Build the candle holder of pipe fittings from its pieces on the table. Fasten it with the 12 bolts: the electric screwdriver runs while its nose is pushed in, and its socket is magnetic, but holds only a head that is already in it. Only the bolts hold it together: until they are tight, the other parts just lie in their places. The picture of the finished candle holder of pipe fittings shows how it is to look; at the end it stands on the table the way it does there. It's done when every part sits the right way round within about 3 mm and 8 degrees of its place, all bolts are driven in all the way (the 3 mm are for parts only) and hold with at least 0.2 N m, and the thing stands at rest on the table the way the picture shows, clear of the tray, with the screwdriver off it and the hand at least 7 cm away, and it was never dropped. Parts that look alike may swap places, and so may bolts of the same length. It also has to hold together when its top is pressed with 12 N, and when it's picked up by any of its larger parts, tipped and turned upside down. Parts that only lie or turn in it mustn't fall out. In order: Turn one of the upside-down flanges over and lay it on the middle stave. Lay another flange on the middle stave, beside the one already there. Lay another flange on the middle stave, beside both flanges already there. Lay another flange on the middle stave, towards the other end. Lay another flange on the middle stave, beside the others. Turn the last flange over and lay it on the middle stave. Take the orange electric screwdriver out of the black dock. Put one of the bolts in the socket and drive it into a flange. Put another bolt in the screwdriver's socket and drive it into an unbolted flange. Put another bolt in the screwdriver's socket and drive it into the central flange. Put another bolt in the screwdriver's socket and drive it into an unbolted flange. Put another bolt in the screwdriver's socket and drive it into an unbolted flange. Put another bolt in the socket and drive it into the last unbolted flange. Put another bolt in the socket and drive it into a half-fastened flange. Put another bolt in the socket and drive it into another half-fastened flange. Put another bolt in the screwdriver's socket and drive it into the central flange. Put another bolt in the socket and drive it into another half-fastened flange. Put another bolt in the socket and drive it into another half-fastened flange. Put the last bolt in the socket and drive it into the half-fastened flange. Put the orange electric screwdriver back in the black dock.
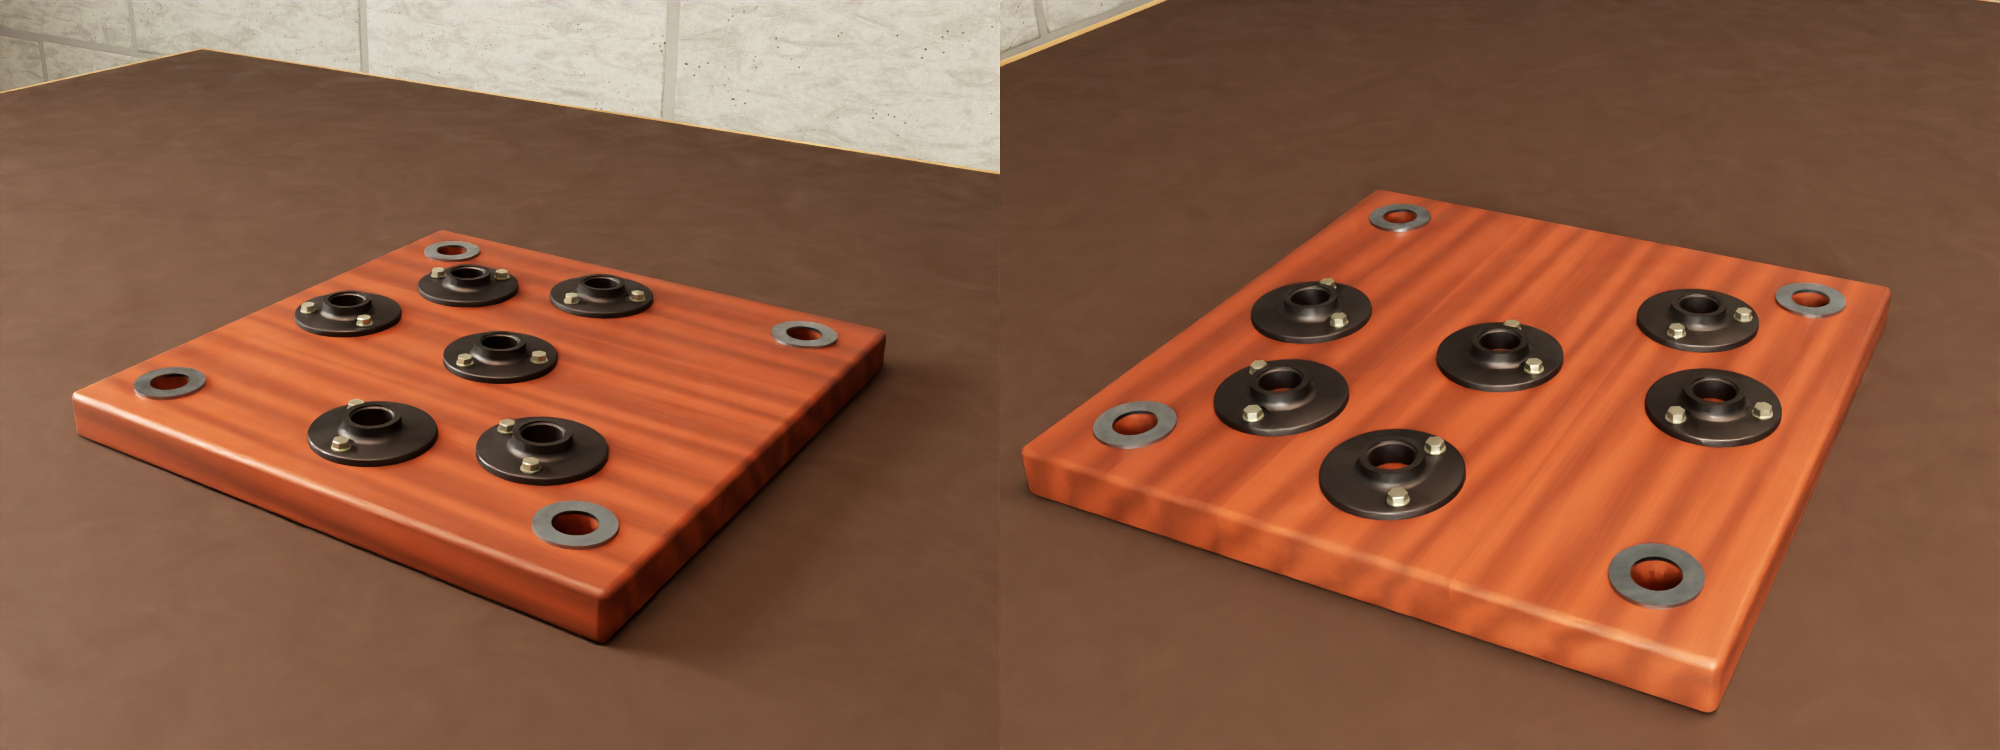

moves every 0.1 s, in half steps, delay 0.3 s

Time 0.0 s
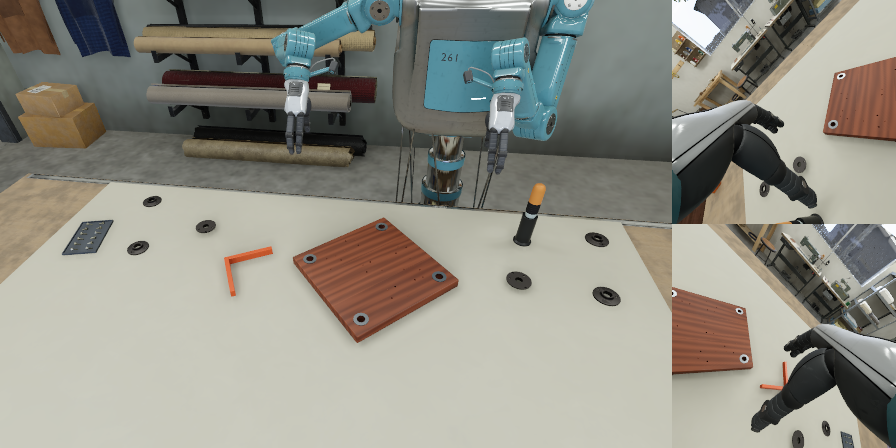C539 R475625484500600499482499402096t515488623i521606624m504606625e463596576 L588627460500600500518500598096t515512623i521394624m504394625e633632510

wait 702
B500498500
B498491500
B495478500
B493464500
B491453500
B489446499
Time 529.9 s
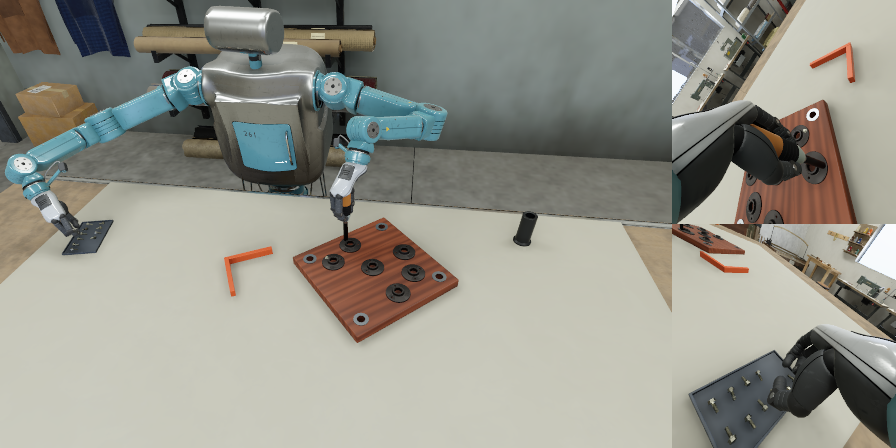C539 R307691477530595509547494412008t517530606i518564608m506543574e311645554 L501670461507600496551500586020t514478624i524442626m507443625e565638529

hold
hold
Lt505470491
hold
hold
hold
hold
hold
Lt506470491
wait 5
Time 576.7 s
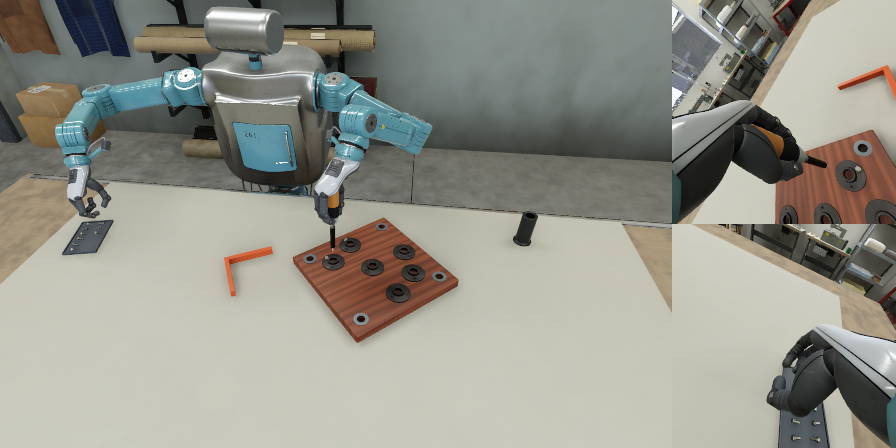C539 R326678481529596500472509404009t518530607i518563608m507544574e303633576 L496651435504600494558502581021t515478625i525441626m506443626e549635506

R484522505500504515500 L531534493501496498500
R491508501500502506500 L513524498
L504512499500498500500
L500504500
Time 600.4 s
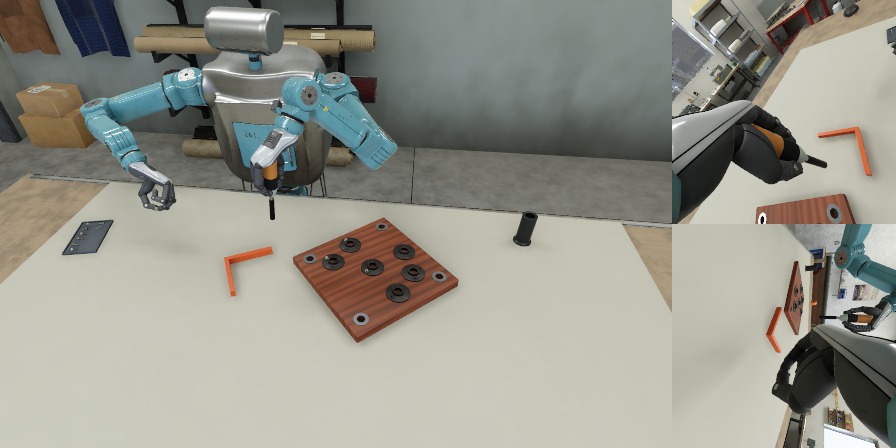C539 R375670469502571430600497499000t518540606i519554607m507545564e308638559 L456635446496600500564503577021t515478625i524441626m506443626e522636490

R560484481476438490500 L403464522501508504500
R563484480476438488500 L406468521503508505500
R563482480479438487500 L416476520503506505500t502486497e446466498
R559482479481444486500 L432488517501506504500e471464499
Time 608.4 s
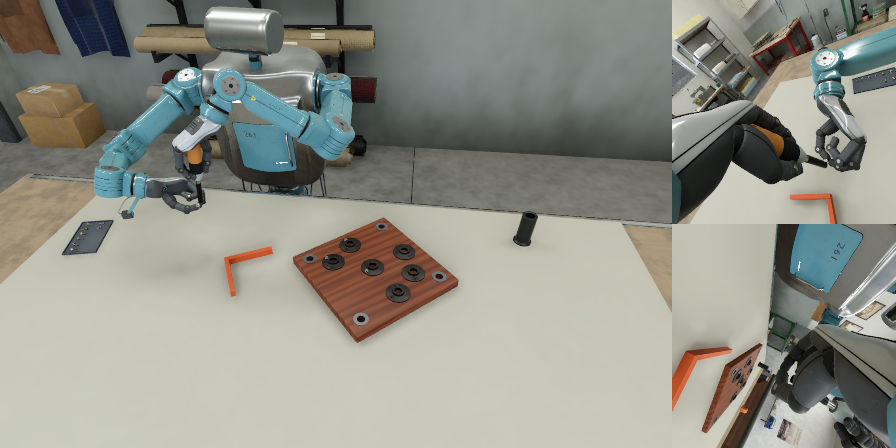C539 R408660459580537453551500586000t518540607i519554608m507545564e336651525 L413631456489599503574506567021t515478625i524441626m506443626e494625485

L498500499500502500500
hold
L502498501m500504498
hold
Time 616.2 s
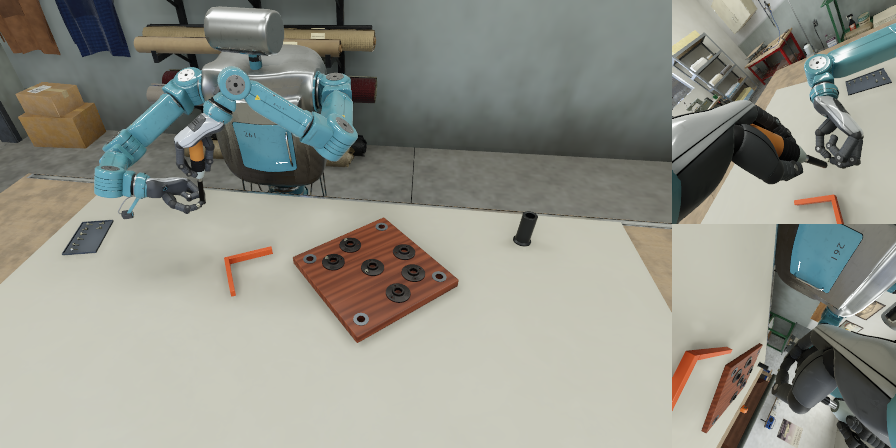C539 R408660459580537453551500586000t518540606i519554607m507545564e336651525 L414630457489599499579509560021t515478625i524441626m506443626e496626485

hold
hold
hold
hold
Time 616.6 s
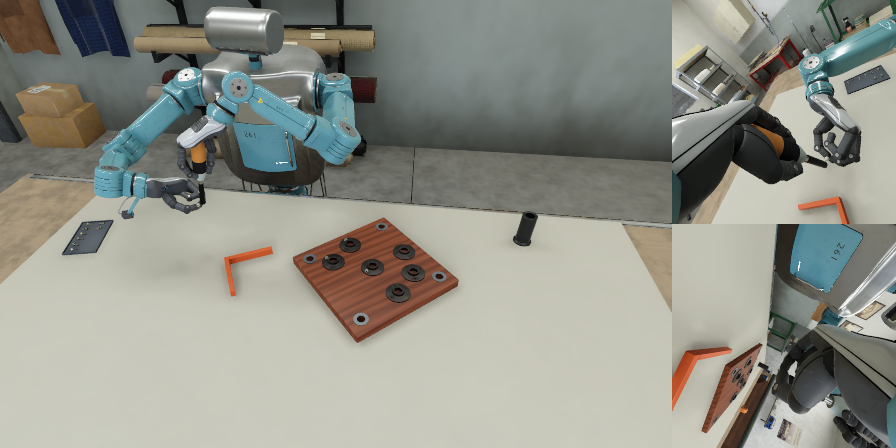C539 R408660459580537453551500586000t518540606i519554607m507545564e336651525 L414631458488599494581513557021t515478625i524441626m506443626e498628485

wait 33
Li499508497
hold
Rt501503499 L498498499
L496498501501498498500
L491498501501494498500
L485498502500488500500
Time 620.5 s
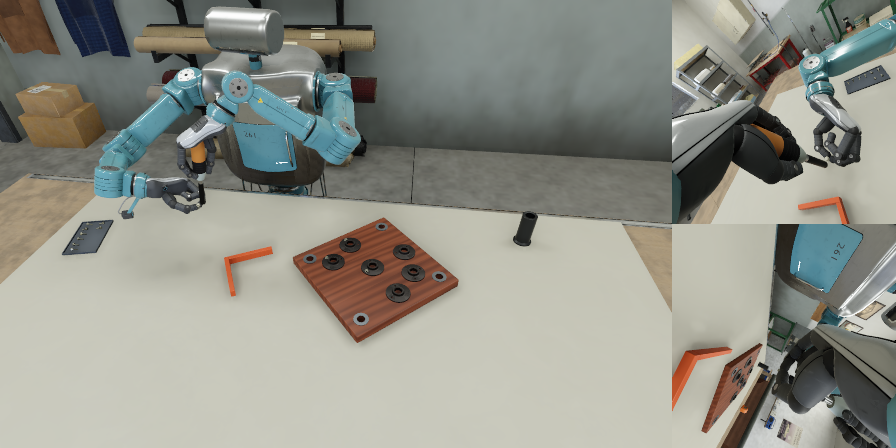C539 R408660459580537453551500586000t518540606i519554607m507545564e336651525 L414631458488599494581513557021t515478625i525441626m506443626e498628485

Ri500496498 L485500502502488501500
L491500501
L497500501500496500500
hold
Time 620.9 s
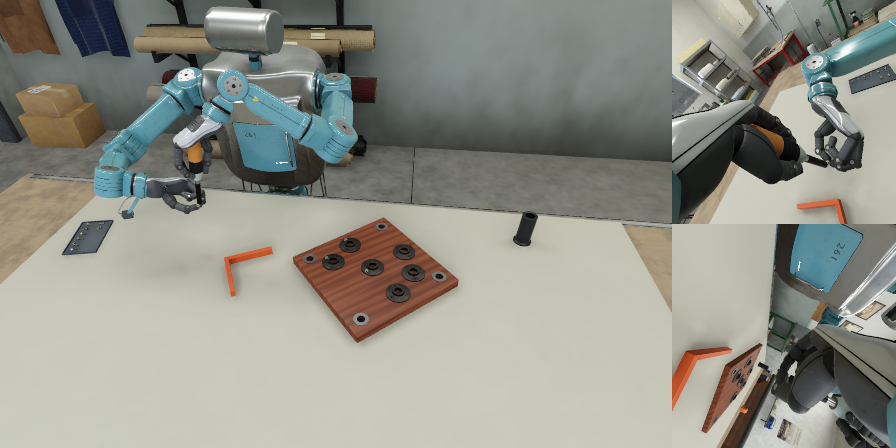C539 R408660459580537453551500586000t518540606i519554607m507545564e336651525 L412631458489599494578512562021t515478625i525441626m506443626e496627485

hold
Rt500503498
hold
hold
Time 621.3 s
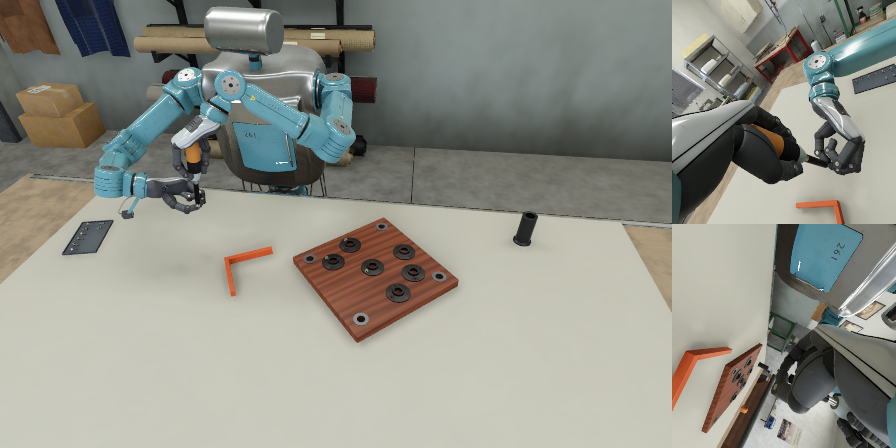C539 R408660459580537453551500586000t518540606i519554607m507545564e336651525 L411632458489599494576512564021t515478625i525441626m506443626e494627485

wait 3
L499500502
Lt502486497
L499502502
L499502502
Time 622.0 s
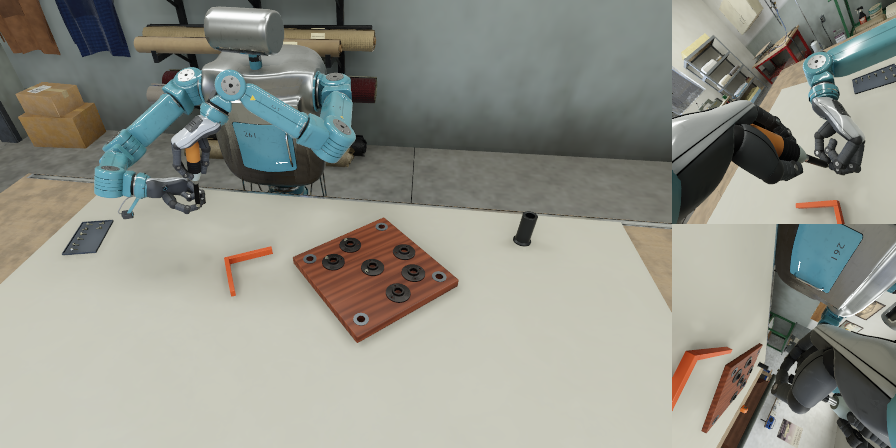C539 R408660459580537453551500586000t518540606i519554607m507545564e336651525 L411632458489599494576512564021t515478625i525441626m506443626e494627485

L498502499501498498500
L498502499503494499500
L497500501503488499500
L499500502502484501500
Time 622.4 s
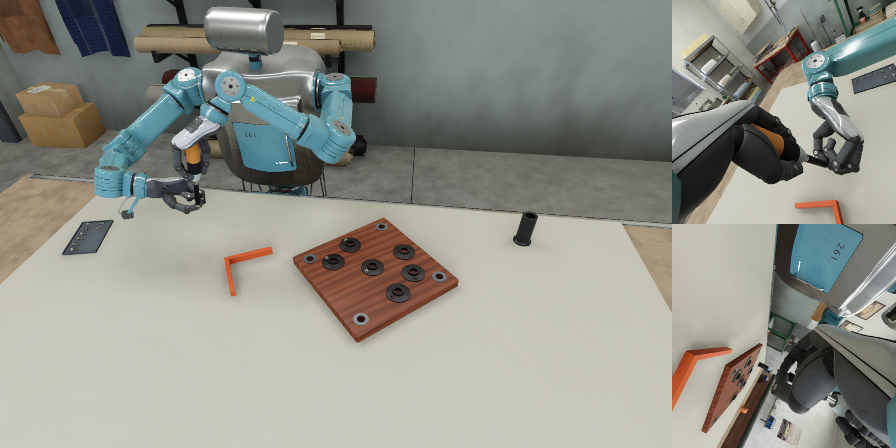C539 R408660459580537453551500586000t518540606i519554607m507545564e336651525 L411632458489599494576512564021t515478625i525441626m506443626e494628485

L500500500500488500500
hold
L500500500500506500500
L502500501499514502500
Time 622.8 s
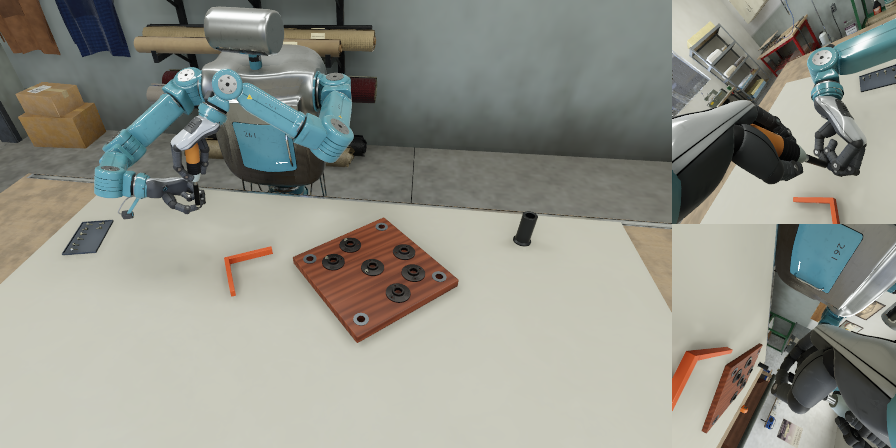C539 R408660459580537453551500586000t518540606i519554607m507545564e336651525 L411633458490599495570511571021t515478625i525441626m506443626e493627485

L502500501497518501500
L499500502497518501500e511502499
L497498501497518501500
L498498499497518501500
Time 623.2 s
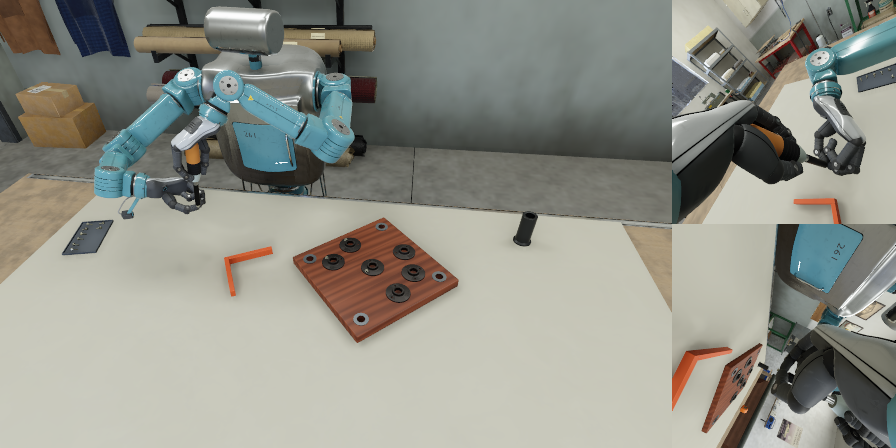C539 R408660459580537453551500586000t519540606i519554607m507545564e336651525 L411633458490599494574511567021t515478625i525441626m506443626e494627485

L501500498499512502500
Rt499503499
L500500500502494501500
L500500500503486499500
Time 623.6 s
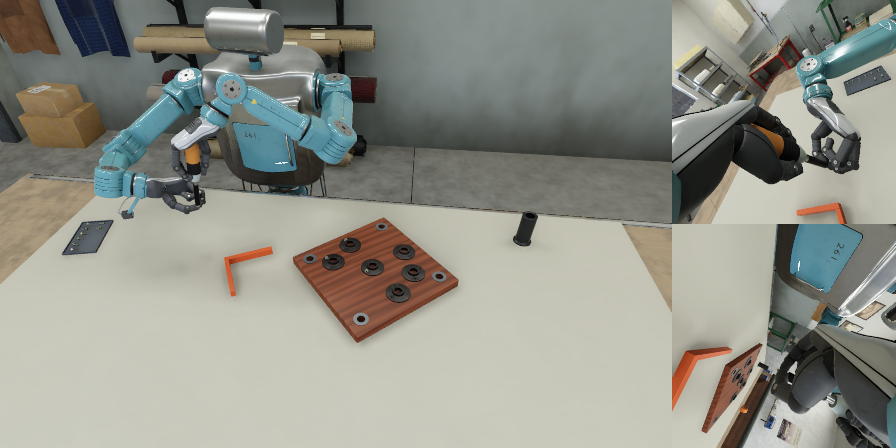C539 R408660459580537453551500586000t519540606i519554607m507545564e336651525 L411633458488599494582513556021t515478625i525441626m506443626e495628485

L499500502501486498500
Rt499503498 L499502502501490498500
L500500500500494500500
hold
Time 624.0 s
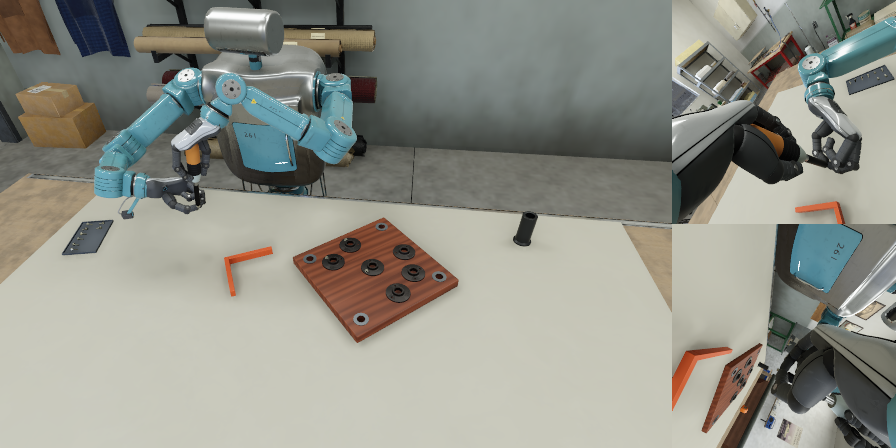C539 R408660459580537453551500586000t518540606i519554607m507545564e336651525 L411633458489599495579512561021t515478625i525441626m506443626e495628485

L500494500
L500486500
L504480499
L513480498t502486497
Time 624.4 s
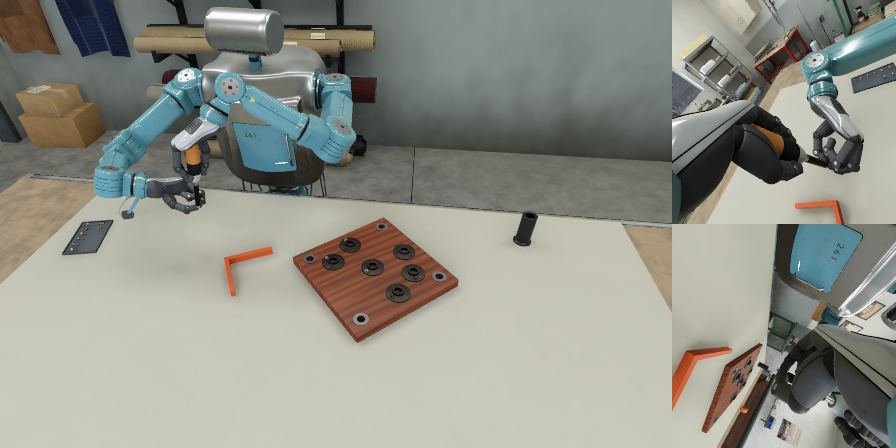C539 R408660459580537453551500586000t518540606i519554607m507545564e336651525 L411633458489599494576512563021t515478625i525441626m506443626e495627485

L518484497
L516490497
L511494497
L504498499i498509497
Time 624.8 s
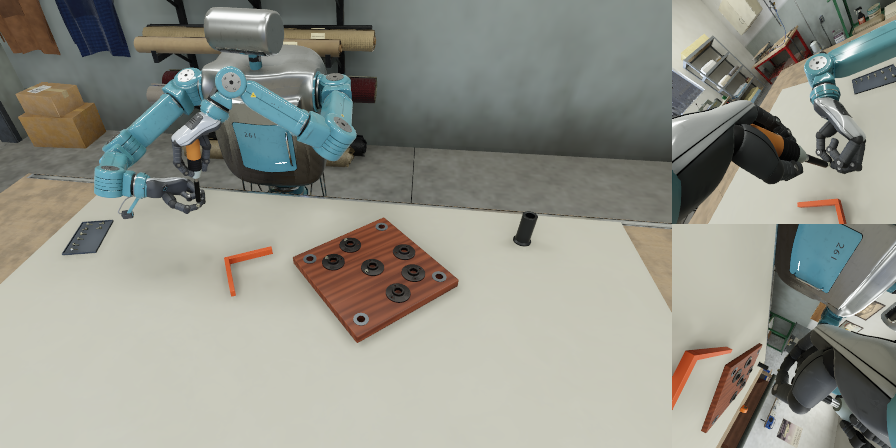C539 R408660459580537453551500586000t518540606i519554607m507545564e336651525 L412630458489599494576512563021t515478625i525441626m506443626e495626485

hold
hold
hold
hold
hold
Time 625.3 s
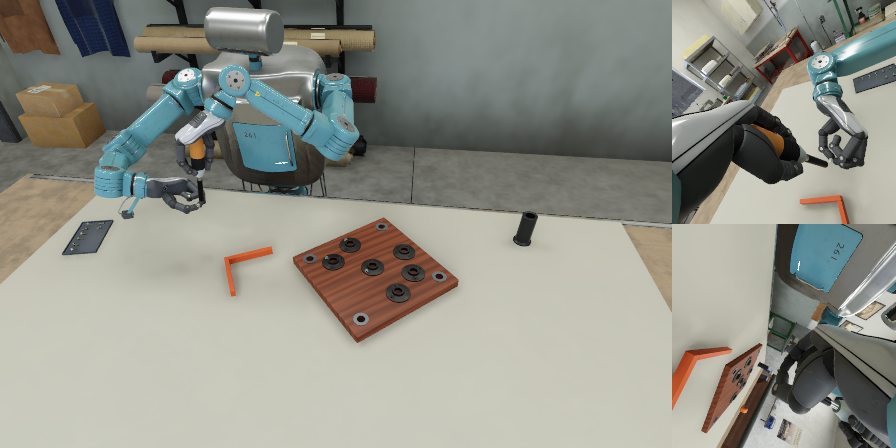C539 R408660459580537453551500586000t518540606i519554607m507545564e336651525 L414629457489599494576512563021t515478625i525441626m506443626e497625485

hold
hold
hold
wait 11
Lt503486497
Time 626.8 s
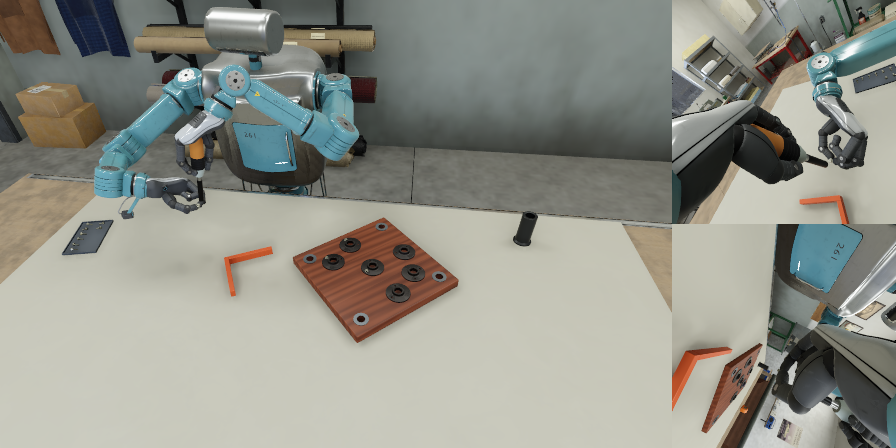C539 R408660459580537453551500586000t517540606i519554607m507545564e336651525 L414629457489599494576512563021t515478625i525441626m506443626e497625485

hold
hold
Lt502486497
Li497509497
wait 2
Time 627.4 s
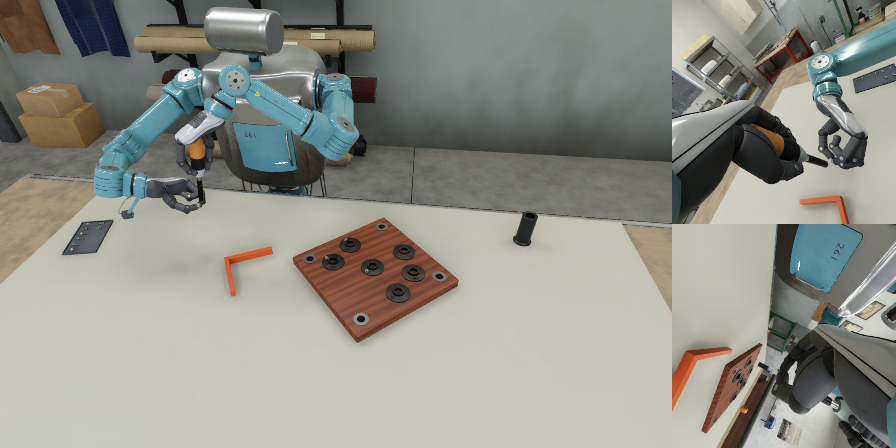C539 R408660459580537453551500586000t517540606i519554607m507545564e336651525 L414629457489599494576512563021t516478625i525441626m506443626e497625485

hold
Lt501486497
hold
hold
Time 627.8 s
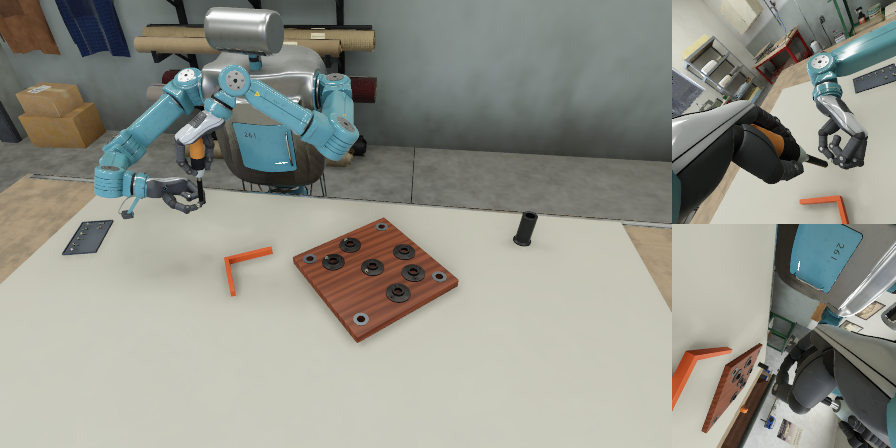C539 R408660459580537453551500586000t517540606i519554607m507545564e336651525 L414629457489599494576512563021t516478625i524440626m506443626e497625485

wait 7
Lt501486497
hold
L501500498504498501500
L503504497506498502500
L504508493508496500500
L505512489512494502500
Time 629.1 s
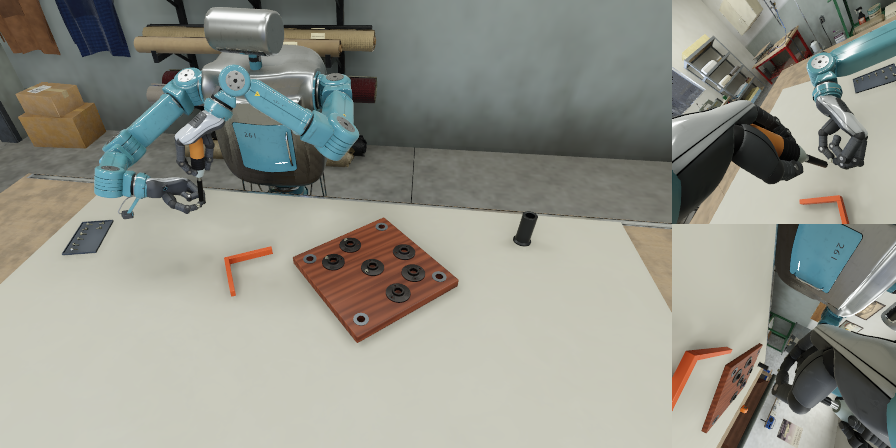C539 R408660459580537453551500586000t517540606i519554607m507545564e336651525 L414629457489599494576512563021t515478625i524440626m506443626e497625485

L503510490511494504500t501486497
L502506492508496502500
L501502496
hold
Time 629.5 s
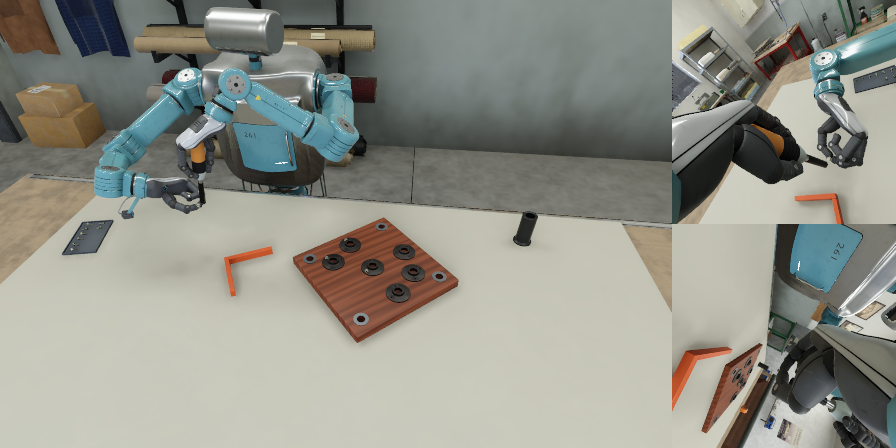C539 R408660459580537453551500586000t517540606i519554607m507545564e336651525 L415631456488599500574509566021t515478625i524440626m506443626e497626485

hold
hold
hold
hold
hold
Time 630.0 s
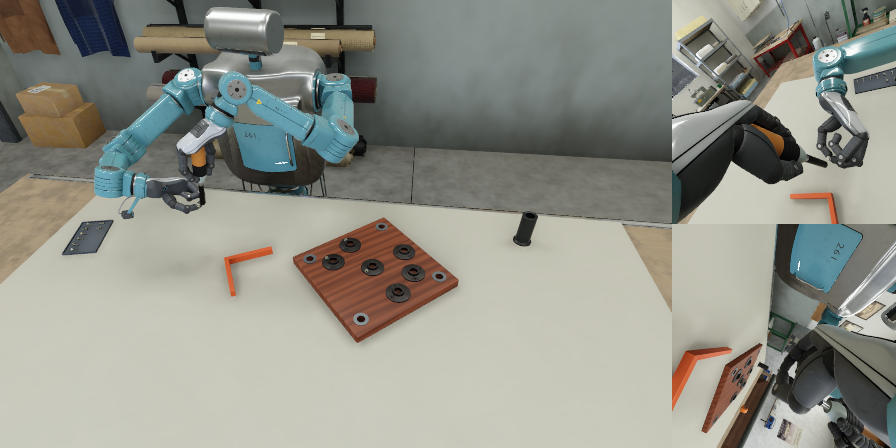C539 R408660459580537453551500586000t517540606i519554607m507545564e336651525 L415632455487599503573507568021t515478625i524440626m506443626e496627485

hold
hold
Li498509498
hold
Lt500486497
hold
hold
Lt501486497
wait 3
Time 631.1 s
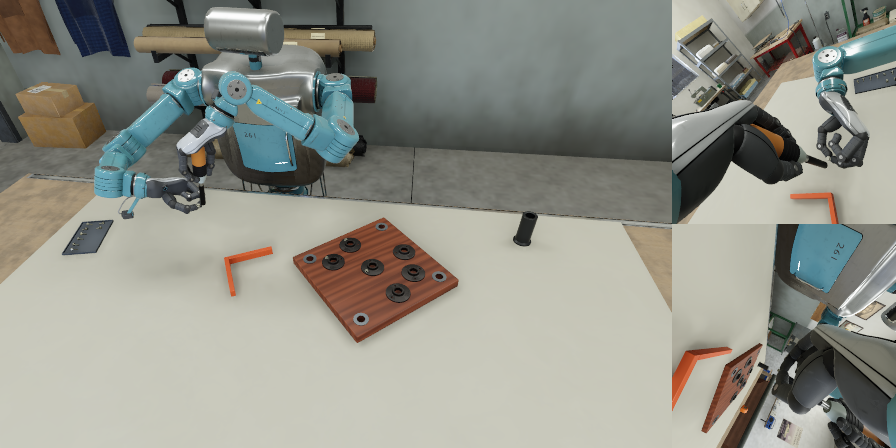C539 R408660459580537453551500586000t517540606i519554607m507545564e336651525 L415632455487599503573507568021t514478625i524441626m506443626e497627485

hold
Lt502486497
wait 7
Rt501503499
hold
hold
hold
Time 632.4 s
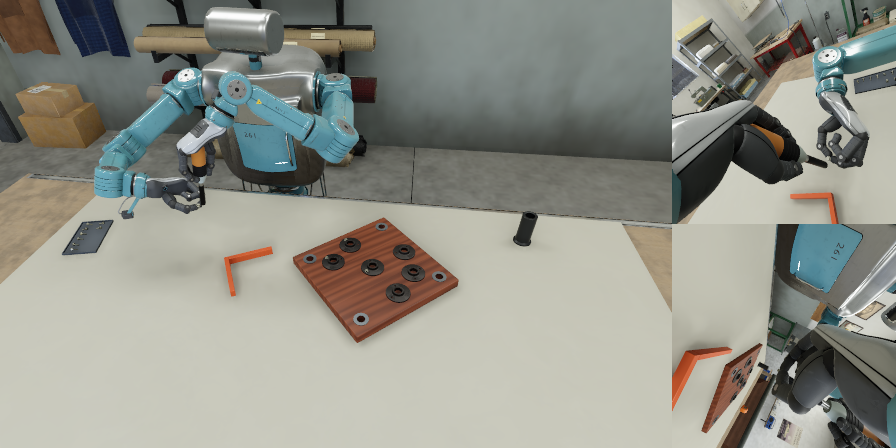C539 R408660459580537453551500586000t517540606i519554607m507545564e336651525 L415632455487599503573507568021t515478625i524441626m506443626e497627485

hold
hold
hold
hold
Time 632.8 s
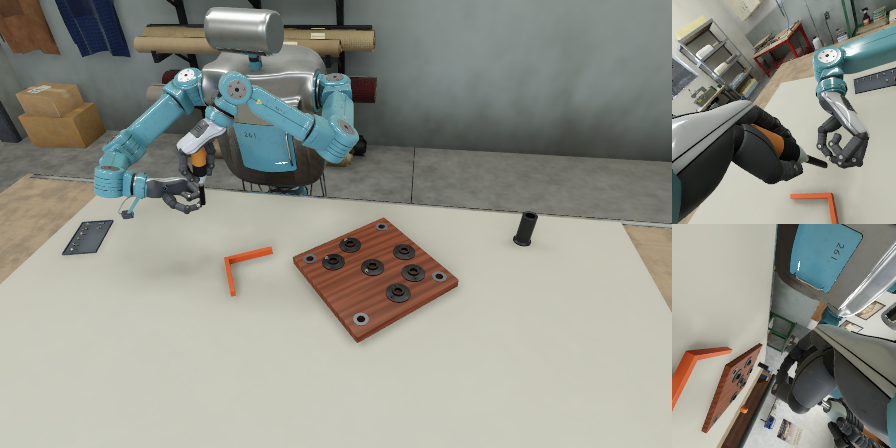C539 R408660459580537453551500586000t518540606i519554607m507545564e336651525 L415632455487599503573507568021t515478625i524441626m506443626e497627485

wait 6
L497498501
L495498503
L489498503
L484500503
L487500502
L493500502
hold
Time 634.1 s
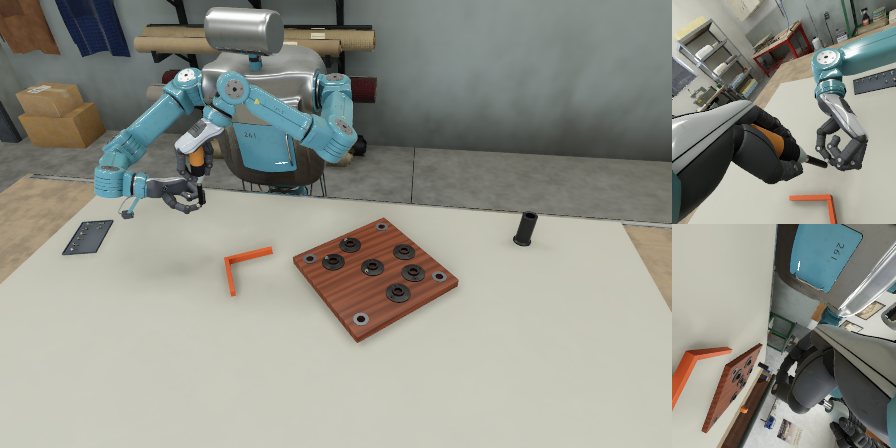C539 R408660459580537453551500586000t518540606i519554607m507545564e336651525 L413632456487599503573507568021t515478625i524441626m506443626e495627485

hold
Rt500503498
hold
L500498500
hold
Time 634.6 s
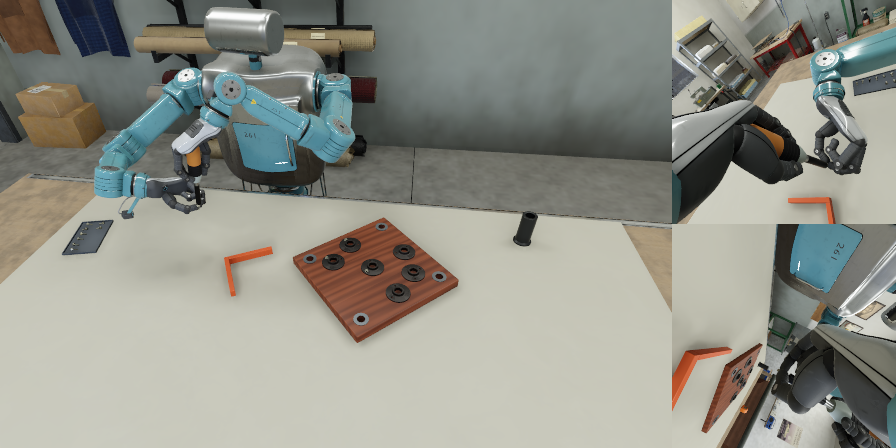C539 R408660459580537453551500586000t518540606i519554607m507545564e336651525 L412632456487599503573507568021t515478625i524441626m506443626e494627485

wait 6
L498500499
L498502499
L500504500
L500502500500506500500
L498500499497514501500
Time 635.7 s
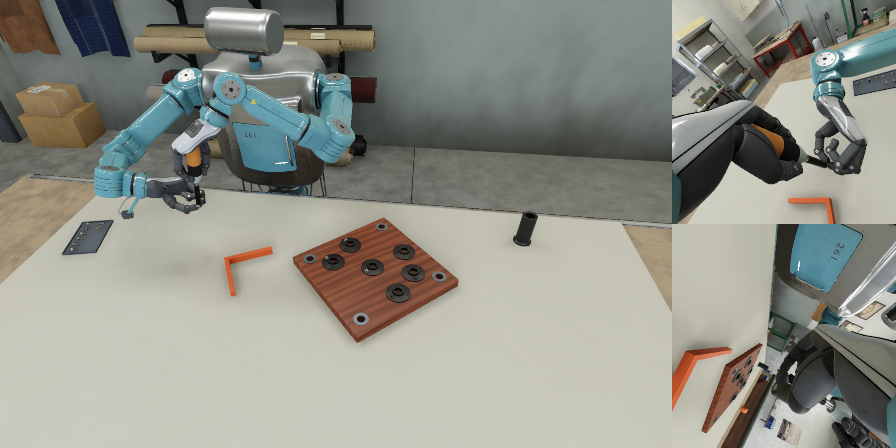C539 R408660459580537453551500586000t518540606i519554607m507545564e336651525 L412632456487599503573507568021t515478625i524441626m506443626e494627485

L498500499497520503500
L498500499497526503500
L500498500496528501500
L500498500496528501500
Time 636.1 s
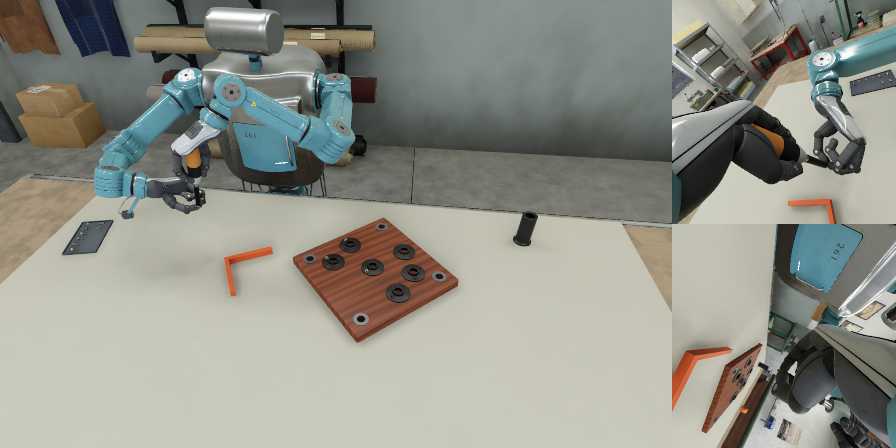C539 R408660459580537453551500586000t518540606i519554607m507545564e336651525 L411633456487599503576508564021t515478625i524441627m506443626e494628485

L499498502497526503500
L499498502497526503500i499509496
Rt500503499 L497498501496528501500
L497498501496528501500m500503499
